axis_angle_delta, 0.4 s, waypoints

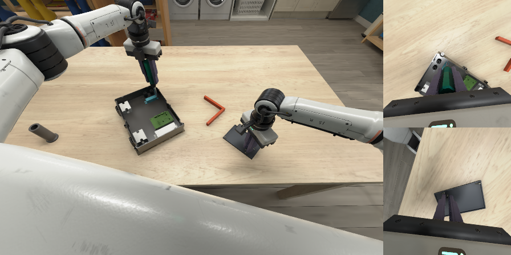R 442 -150 20, -3 -10 -99, 82 56 -8, 11. L 621 326 132, 1 -1 -100, -3 -100 1, 29. Base. Camera 137 17 569, 53 13 -84, 24 -97 0

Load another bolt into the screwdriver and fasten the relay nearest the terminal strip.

right position: 0.2 -0.4 -0.2; rotation: 0.98 -0.21 0.01 5.6
left position: -0.1 0.0 -0.4; rotation: -0.01 0.95 -0.32 0.2; gripper: 0.0
base: 0.0 0.0 0.0
